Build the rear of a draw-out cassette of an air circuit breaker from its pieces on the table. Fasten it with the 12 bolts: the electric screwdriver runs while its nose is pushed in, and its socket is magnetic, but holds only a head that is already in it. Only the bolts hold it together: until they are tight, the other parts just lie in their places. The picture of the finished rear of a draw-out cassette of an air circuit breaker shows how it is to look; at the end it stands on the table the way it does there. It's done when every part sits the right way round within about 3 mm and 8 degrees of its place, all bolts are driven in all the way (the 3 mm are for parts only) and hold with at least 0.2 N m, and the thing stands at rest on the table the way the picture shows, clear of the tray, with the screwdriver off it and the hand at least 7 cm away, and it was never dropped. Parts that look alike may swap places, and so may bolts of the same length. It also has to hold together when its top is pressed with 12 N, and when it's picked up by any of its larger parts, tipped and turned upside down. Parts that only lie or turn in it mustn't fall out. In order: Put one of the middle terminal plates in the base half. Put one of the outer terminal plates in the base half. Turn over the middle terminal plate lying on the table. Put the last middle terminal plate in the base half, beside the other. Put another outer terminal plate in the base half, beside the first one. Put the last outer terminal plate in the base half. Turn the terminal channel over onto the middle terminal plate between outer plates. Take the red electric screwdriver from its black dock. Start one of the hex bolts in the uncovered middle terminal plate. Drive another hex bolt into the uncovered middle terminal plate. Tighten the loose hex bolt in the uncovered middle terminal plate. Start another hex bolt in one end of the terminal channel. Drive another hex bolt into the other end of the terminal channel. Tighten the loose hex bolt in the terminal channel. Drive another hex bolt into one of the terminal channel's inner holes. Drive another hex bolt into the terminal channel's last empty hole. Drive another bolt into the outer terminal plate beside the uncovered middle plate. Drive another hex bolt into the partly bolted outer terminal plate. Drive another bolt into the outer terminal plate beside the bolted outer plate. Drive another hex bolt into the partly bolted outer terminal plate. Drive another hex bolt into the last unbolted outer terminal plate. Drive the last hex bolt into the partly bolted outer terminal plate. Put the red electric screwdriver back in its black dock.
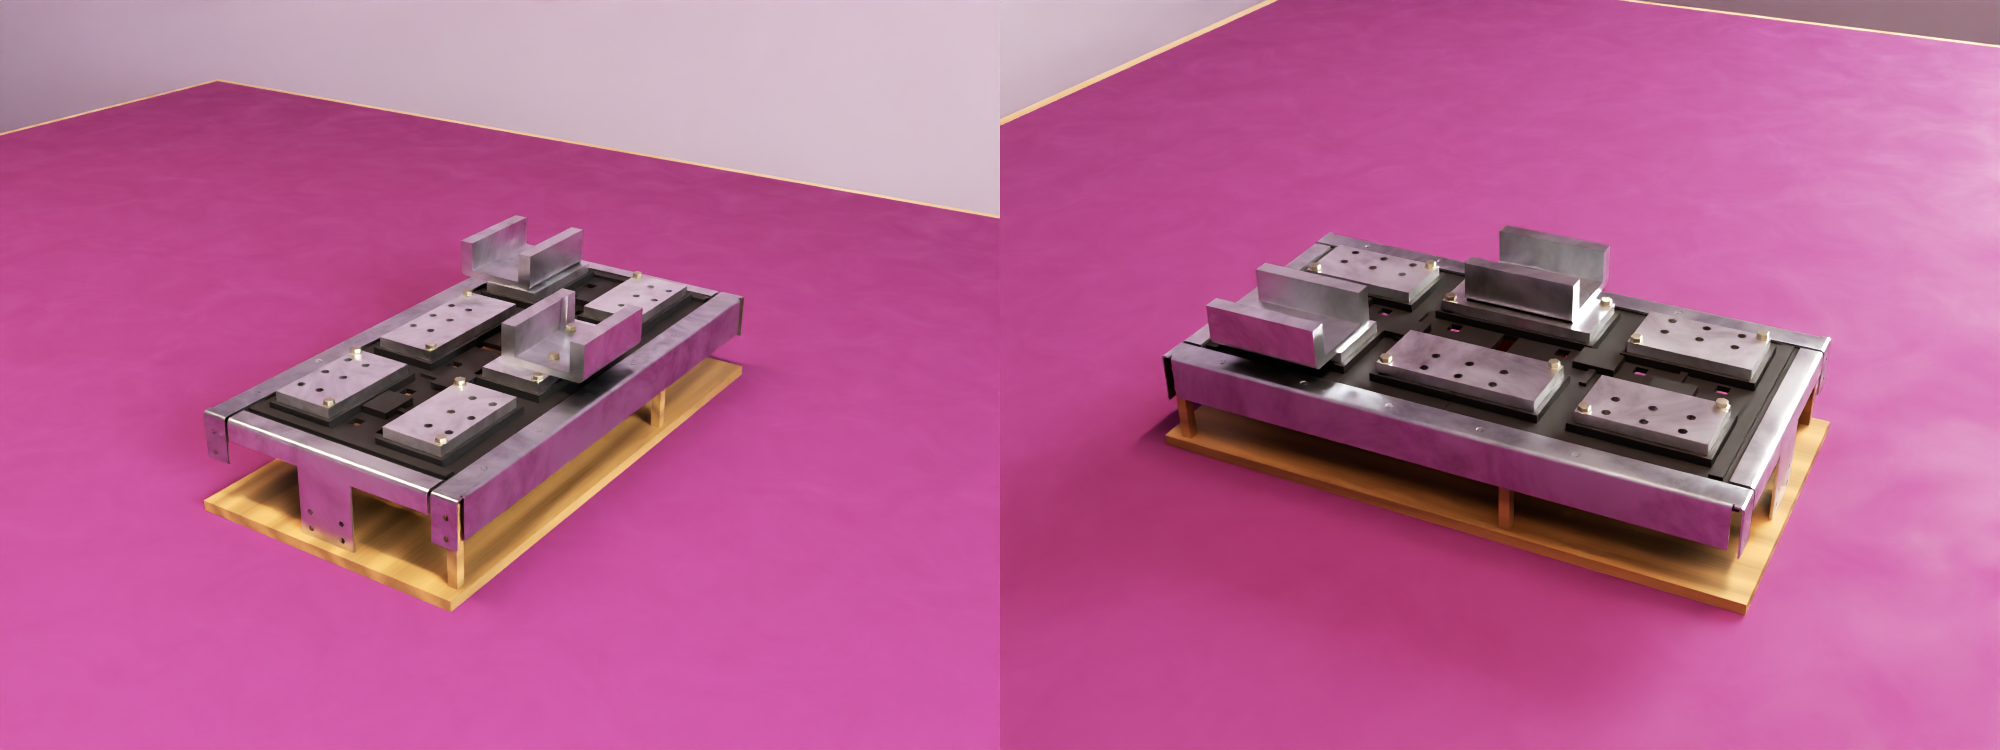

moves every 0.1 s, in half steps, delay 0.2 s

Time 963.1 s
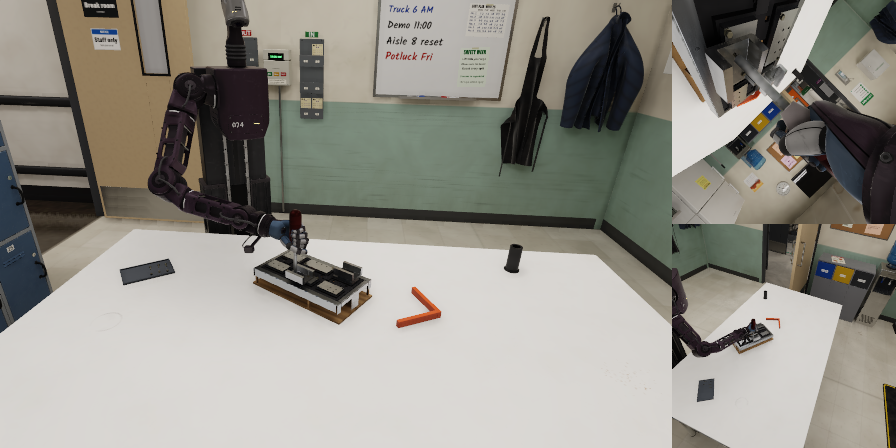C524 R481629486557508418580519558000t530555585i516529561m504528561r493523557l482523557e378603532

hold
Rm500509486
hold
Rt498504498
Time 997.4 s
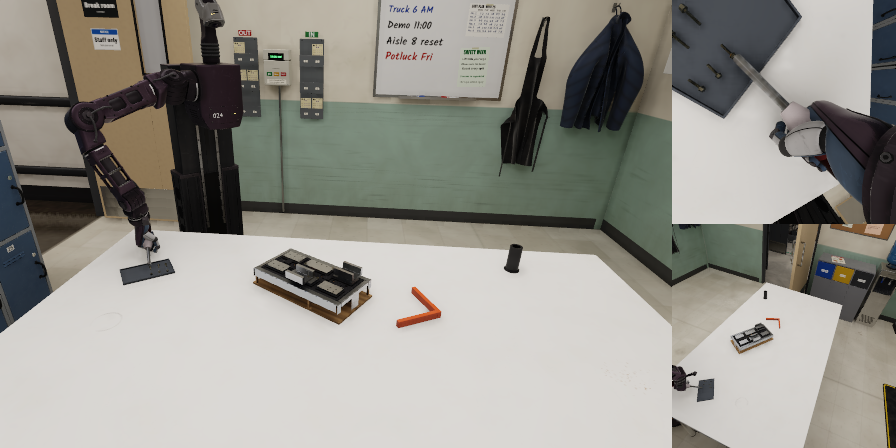C524 R351669559557568546431570482000t530554586i516529560m504528561r493524558l482523556e316561553

Rl499511480
R502500500
R501500496500498502500
R492500492500488502500r499512488
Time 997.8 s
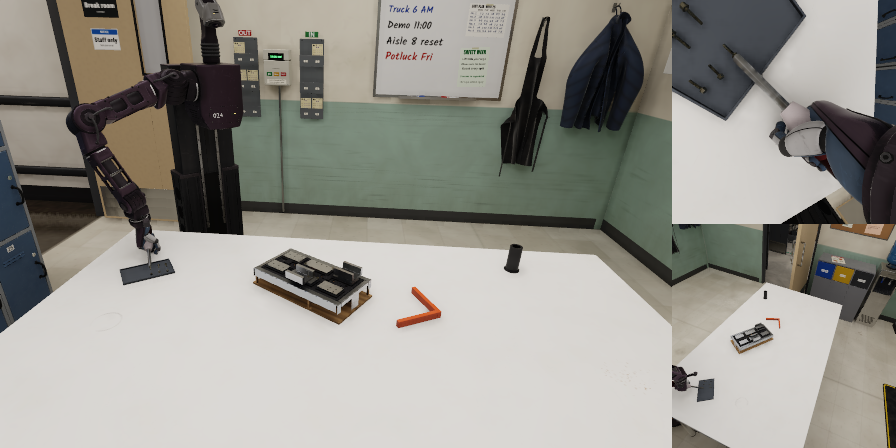C524 R352670558557568546431570481000t530554586i516529560m504528561r493524558l482524556e317562553

R480498486500476502500
R474498484502468501500m500509486
R474498484502468501500
R475500481502468500500r498512489
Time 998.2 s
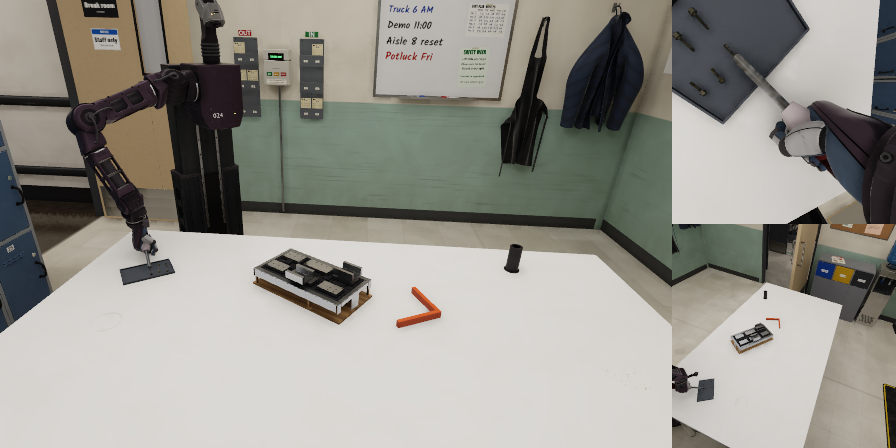C524 R349670556551569551434570473000t530554586i516529560m504528561r493524557l482523556e317562553

R475500479500468502500
R474500477500466502500
R476500479500468502500
R486500485502480501500
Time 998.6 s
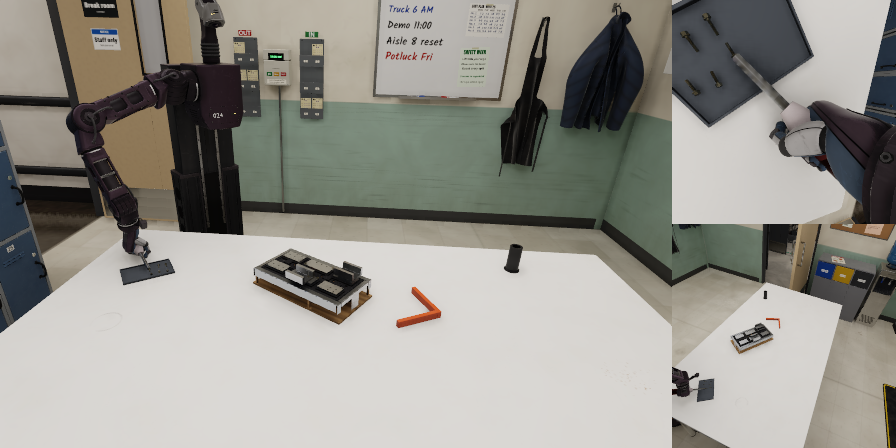C524 R343670552539568562442570459000t530554586i516529560m505528561r493524557l482523556e317562553

R495500495
hold
R500500502500500502500
hold
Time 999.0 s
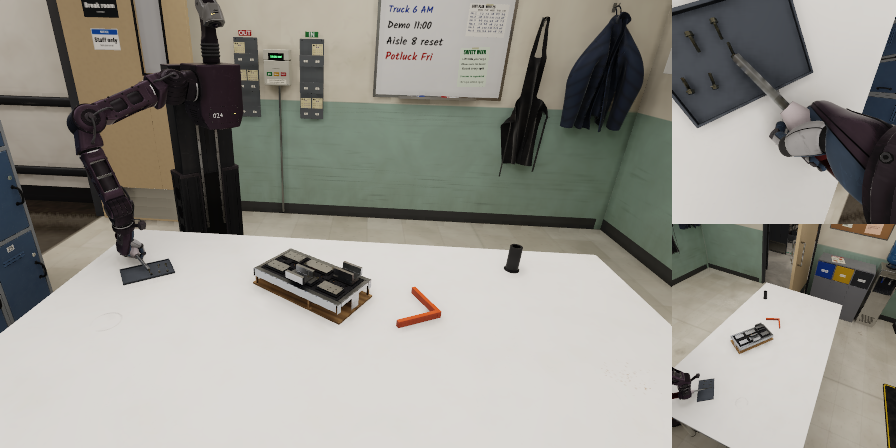C524 R340670549531568566447570452000t530554586i516529560m505528561r493524557l482523556e318562552

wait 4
Rl498511480
Rm501509485
hold
hold
Rl499511480
hold
Rm500509486
hold
hold
hold
Rm499509486
hold
hold
Rl500511480
hold
R501496504
R501494506
R501494506
R505494505500502502500l499511480
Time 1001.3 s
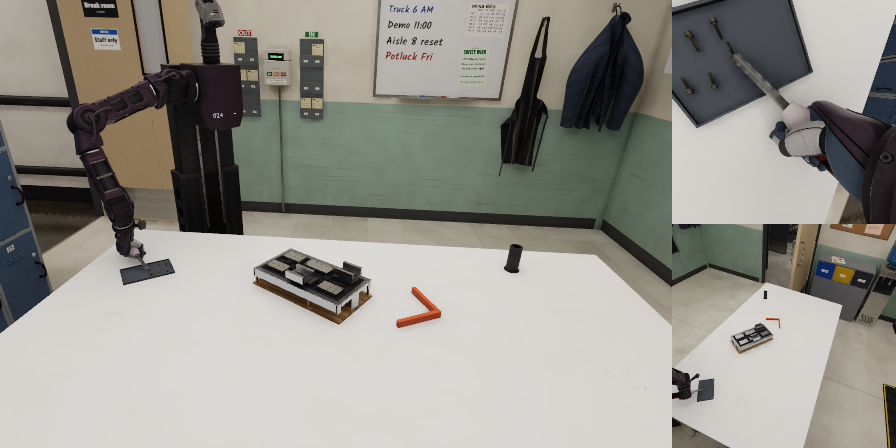C524 R340670549531568566447570452000t530554586i516529560m504528561r493524557l482523556e317562552

R512496507500510502500
R519498510500520502500m500509485
R519498512500524500500
R519498512500526500500
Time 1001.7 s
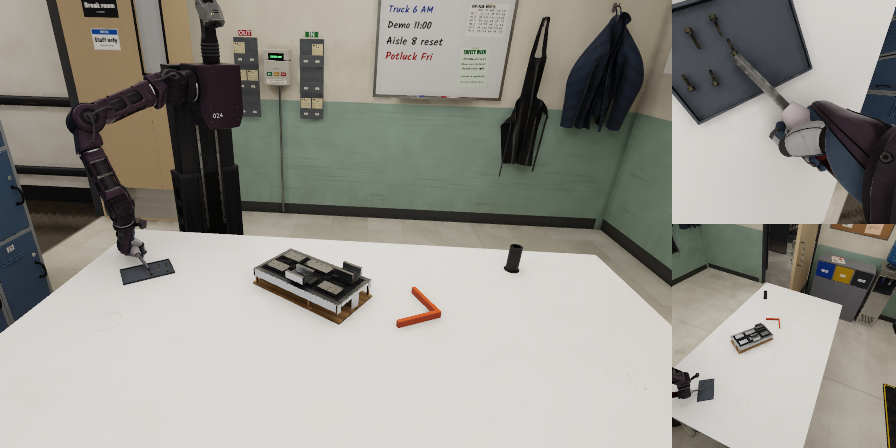C524 R341669550532568566445570454000t530554586i516529560m504528561r493524557l482523556e317561553

R519498512500524500500
R521498509498522500500
R514502505e509502494
R508504500
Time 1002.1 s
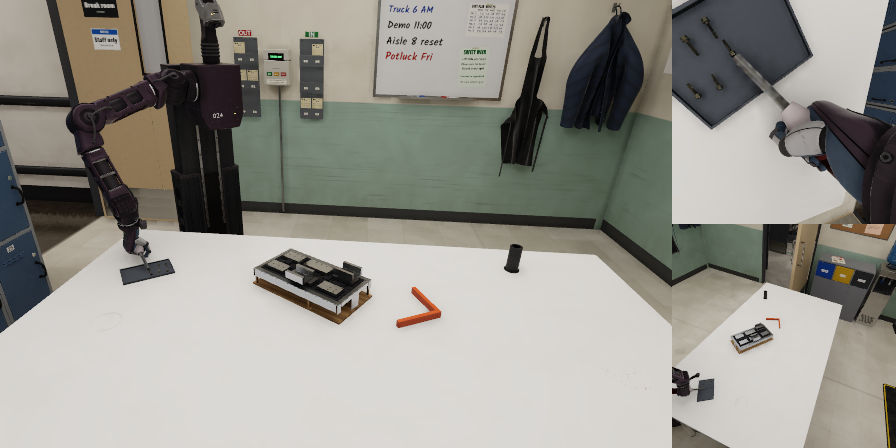C524 R345670553543568560438570465000t530554586i516529560m504528561r493524557l482523556e317562553

R505504495
R507502496502504501500
R515498501502512501500
R524498505502520501500m501509486
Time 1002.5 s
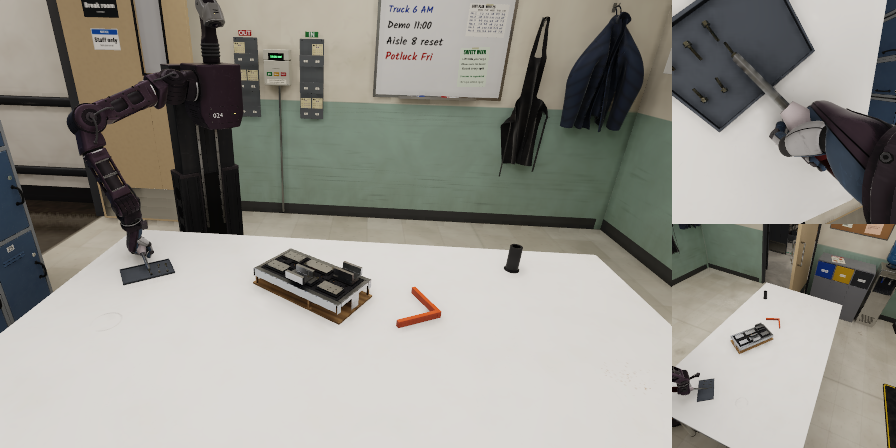C524 R347670552547568556437570467000t530554586i516529560m504528561r493524557l482523556e318562552

R528498506502524501500
R532498505502526501500r499512489
R532498505502526501500
R531500503502524501500
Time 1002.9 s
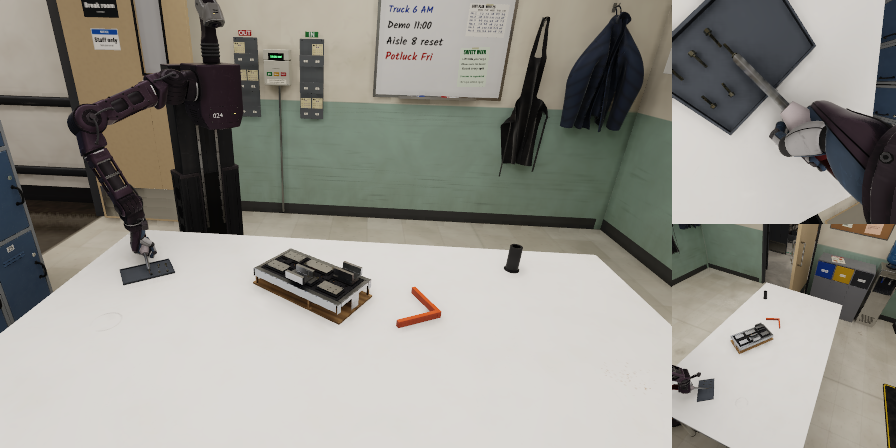C524 R351670552553568550433570475000t530553586i516529560m505528561r493524557l482523556e319562552

R519500502i502511487m500509486
hold
hold
Rm499509486l498511480
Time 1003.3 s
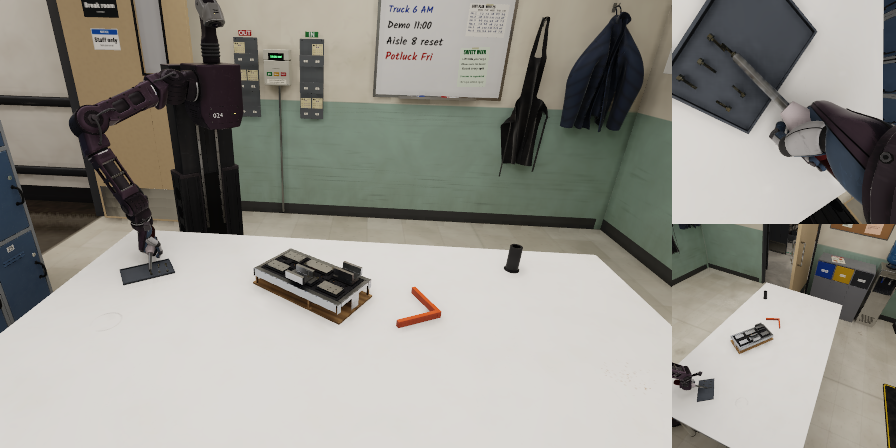C524 R356670553560568541430570485000t530553586i516529560m505528561r493524557l482523556e320563551

hold
hold
hold
Rl499511480
hold
hold
Rr498512489
hold
Ri501511488
hold
hold
hold
Rm500509485l500511480
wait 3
R500498502
R498498500502496501500l499511480
R495498497502492501500
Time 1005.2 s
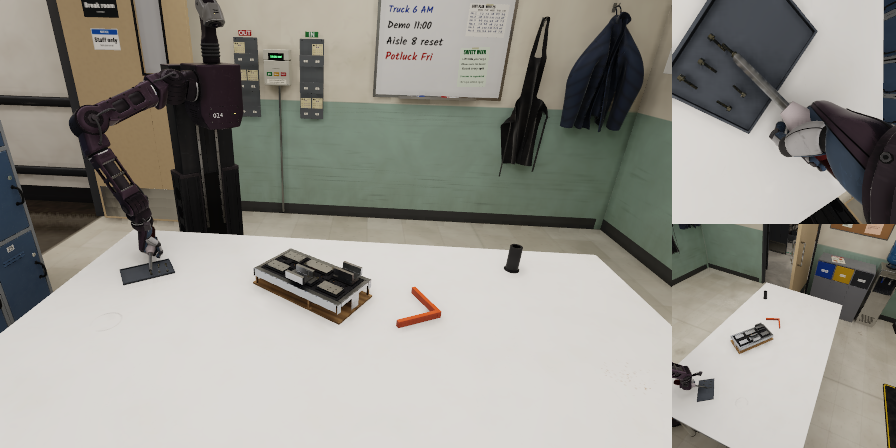C524 R356670553560568541430570485000t530553586i516529560m504528561r493524557l482524556e320563551

R494498491502490500500
R493498489502488500500
R494496491502486501500
R494496491502486501500i502510487m501509486
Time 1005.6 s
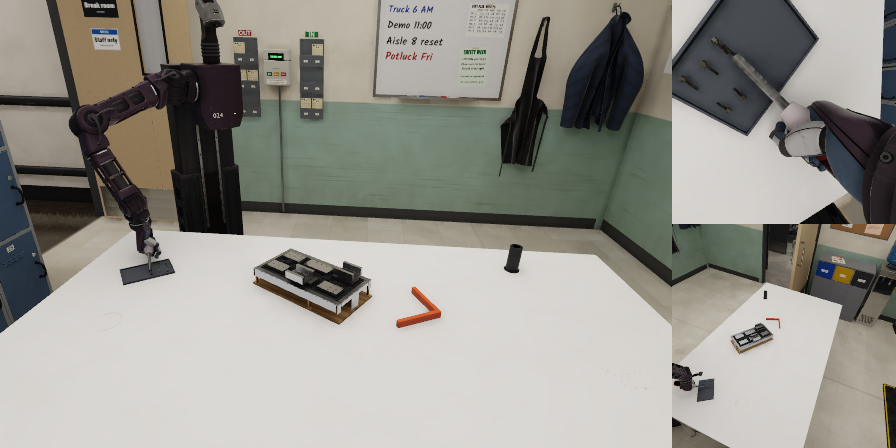C524 R355670551558568545431570482000t530553586i516529560m504528561r493524557l482524556e320563551

R495496489500488502500
R493498487500488500500
R493498487500488500500
R494498491500490502500
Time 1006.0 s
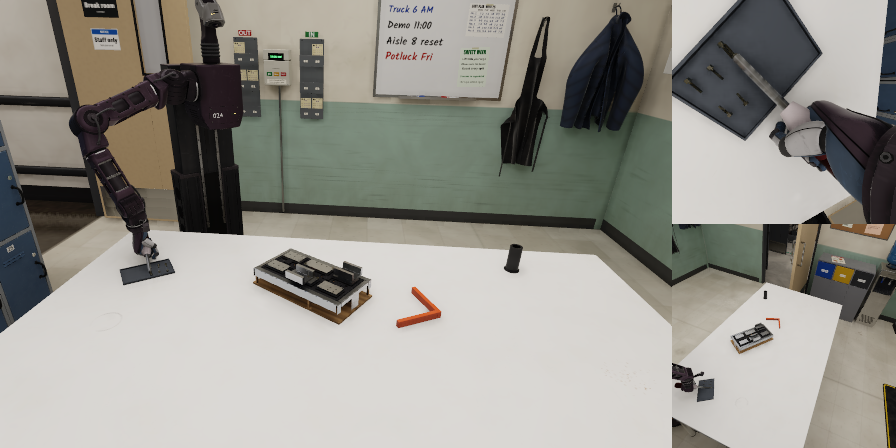C524 R353670549553568550433570476000t530553586i517529560m505528561r493524557l482523556e320563551

R497498497500494502500m500509485
hold
hold
Rm499509485
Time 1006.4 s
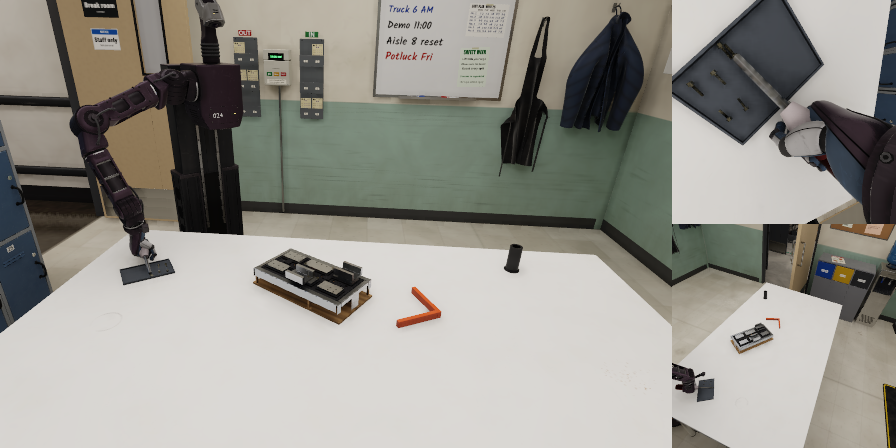C524 R352670547550568554435570472000t530553586i517529560m505528561r493524557l482523556e320563551

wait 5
Rr499512489l498511480
Ri501510487
hold
hold
hold
Rl499511480
hold
Rm500509485
hold
Rr498512489
hold
hold
R502498501
R504496501
R502494500500496502500
R491494496500486502500l500511480
R479496491499474502500
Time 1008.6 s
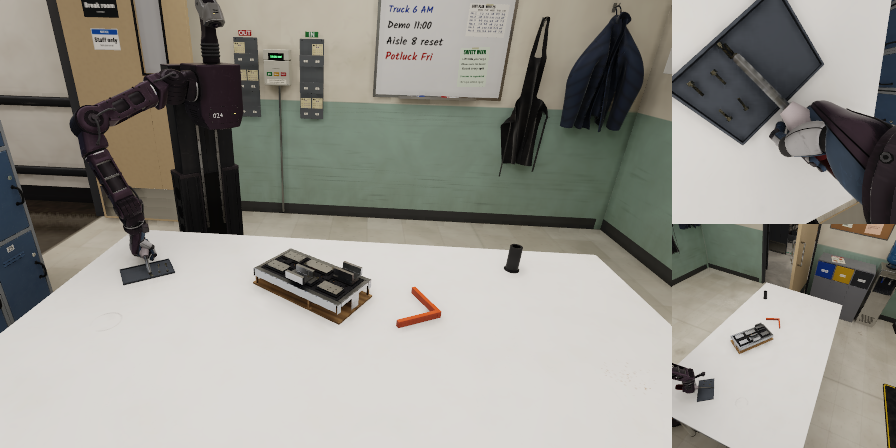C524 R352670547550568554435570472000t530553586i516529560m505528561r493524557l482523556e320563551

R472498488499468502500
R474498488498470500500
R485498495498482500500l499511480
R494498499
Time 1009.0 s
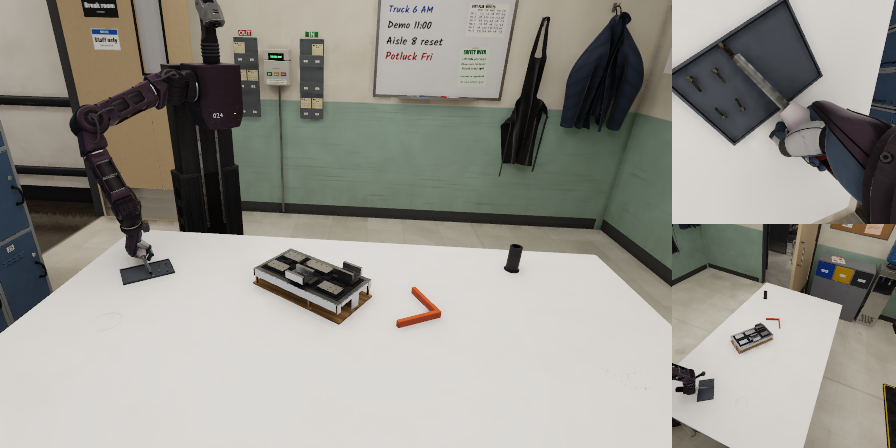C524 R348669546541568561439570462000t530553586i516529560m505528561r493524557l483524556e320563551

hold
hold
Ri501510486m501509485
hold
hold
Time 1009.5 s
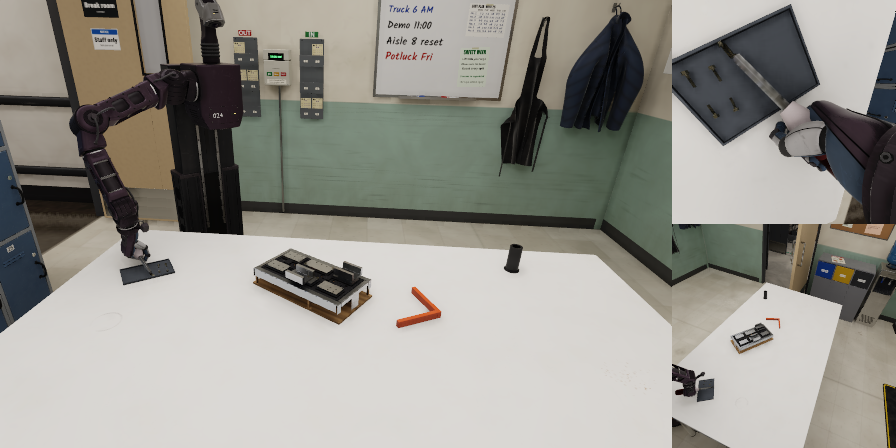C524 R346669545536569563442570457000t530553586i516529560m505528561r493524557l482523556e320563551

hold
hold
Rm500509485
hold
hold
Rm499509485
hold
hold
hold
Rl498511480
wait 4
Rl499511480
Rm500509485r499512488
hold
Ri502510487
hold
hold
R502498501
R506498501
R503498497
R499496494l500511480
R494498491
R494498491r498512489
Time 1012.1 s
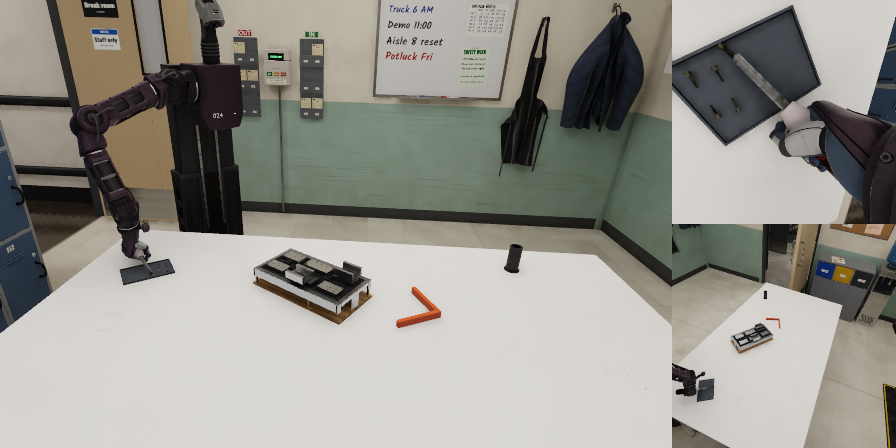C524 R347669544536569563442570457000t530553586i517529560m504528561r493524557l482523556e321563551

R498498490503500503500
R504494491506500507500l499511480
R509494496506498507500m501509485
R509496502
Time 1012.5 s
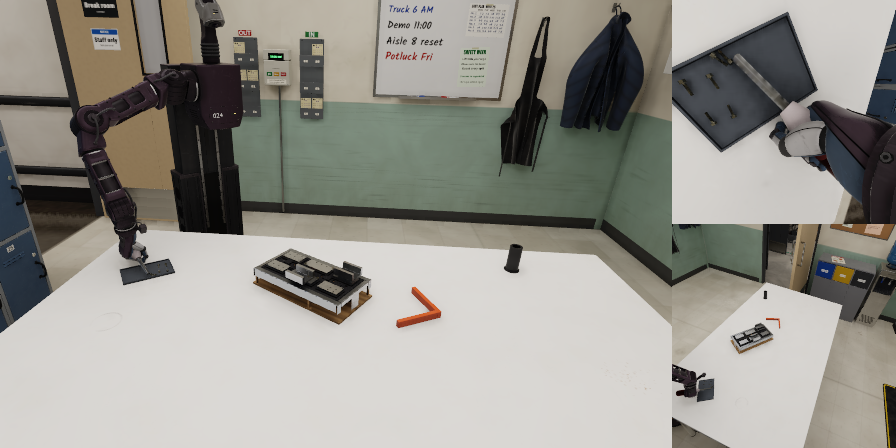C524 R345669543536568564442570458000t530553586i517529560m505528561r493524557l483523556e321563550

R506500507498500500500
R506502509
R504502507498500499500
R506502507498500499500i501510487m500509486
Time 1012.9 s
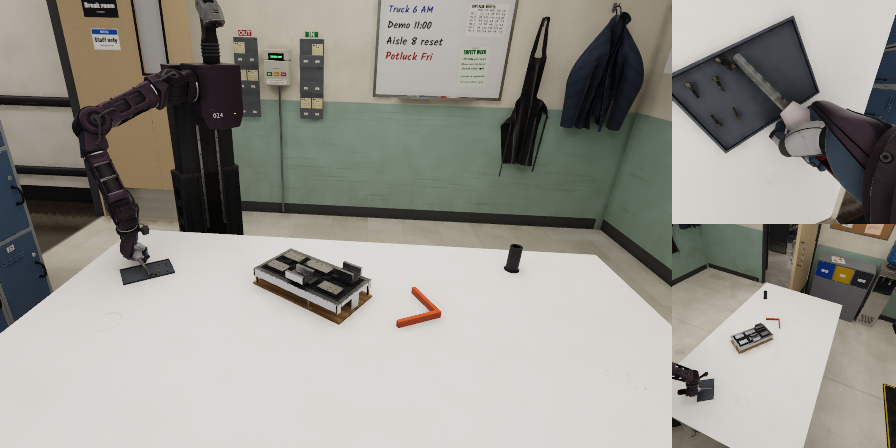C524 R347669542534568565441569459000t530553586i517529560m505528561r493524557l483523556e322564550

R501502506498500499500
R497500505498500499500
R493498506498500499500m499509485
R494496510
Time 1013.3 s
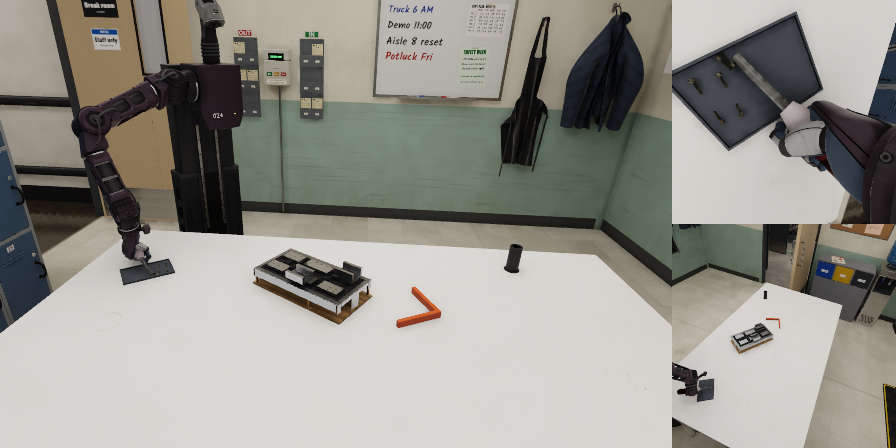C524 R347670543535569564442569457000t530553586i516529560m505528561r493524557l482523556e322564550

R505496513500506500500
R519496518500516500500
R527498520500526502500r499512489
R531498519500528502500
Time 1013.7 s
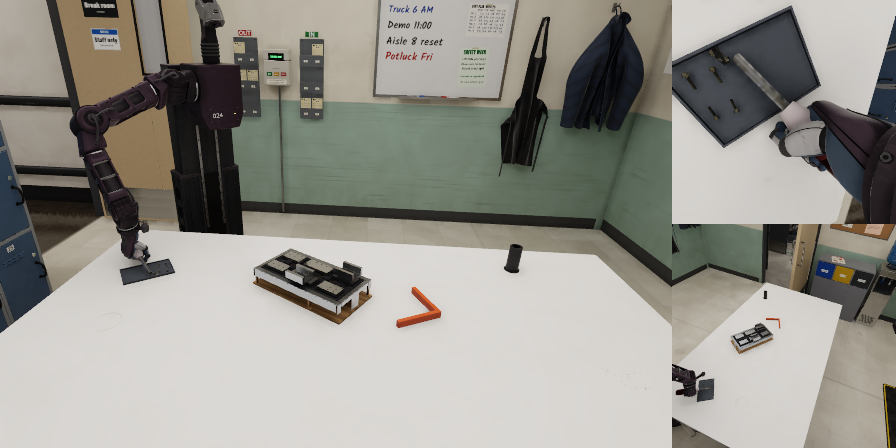C524 R347670545537569563442570458000t530553586i516529560m504528561r493524557l482523556e320563551

R526498512500520500500l498511480
R514498507498510500500
hold
R500498502500500500500
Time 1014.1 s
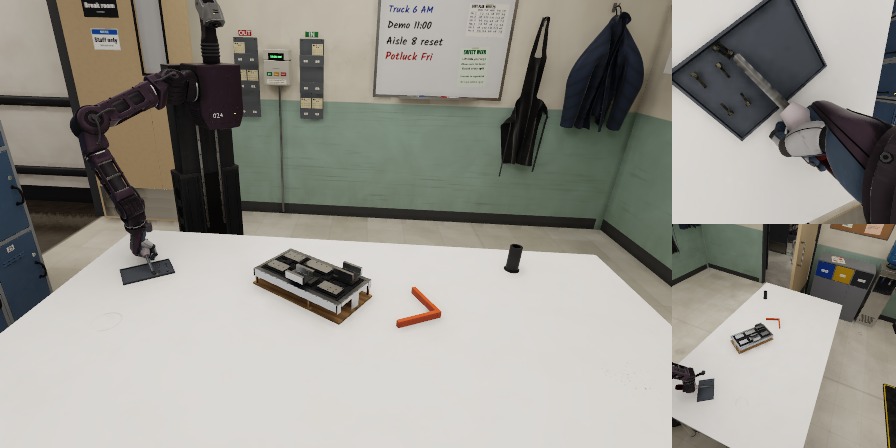C524 R352670548546568556436570468000t530553586i516529560m504528561r493524557l482523556e321563551

hold
Rl499511480
hold
hold
